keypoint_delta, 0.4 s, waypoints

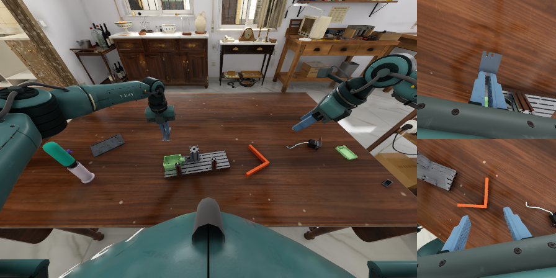R 315 294 370, -30 91 30, 71 0 70, 60. L -197 429 479, 0 100 0, 99 0 14, 7. Base. Head 0 45. Camera 552, 0 71 71, 100 0 0

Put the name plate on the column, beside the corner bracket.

R500500500 L500500500493500499506500501 B499434500
